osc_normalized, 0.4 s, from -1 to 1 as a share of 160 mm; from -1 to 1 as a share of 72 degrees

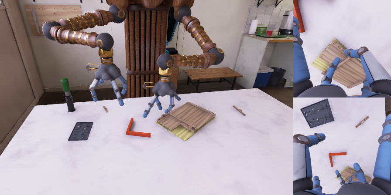R 595 -330 178, 0 0 -100, -37 93 0, 139, tips 0 -82 179, 146 0 158, 0 77 179, -146 0 157. L 632 -34 78, 3 2 -100, -85 -52 -4, 26, tips 0 23 179, 146 0 157, 0 -23 179, -143 0 160. Base. Camera 1467 -303 629, -86 17 -48, 19 98 1

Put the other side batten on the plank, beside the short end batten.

[-0.360, -0.132, -0.337, -0.003, 0.003, -0.051, -0.13, 0.000, 0.060, 0.000, 0.000, 0.000, 0.000, 0.000, -0.093, 0.000, 0.000, 0.000, 0.000, 0.000, 0.000, 0.000, 0.000, 0.000, 0.000, 0.74, 0.000, 0.000, 0.000, 0.000, 0.000, 0.000, 0.000, 0.000, 0.000, 0.000, 0.000, 0.000, 0.000, 0.000, 0.000]
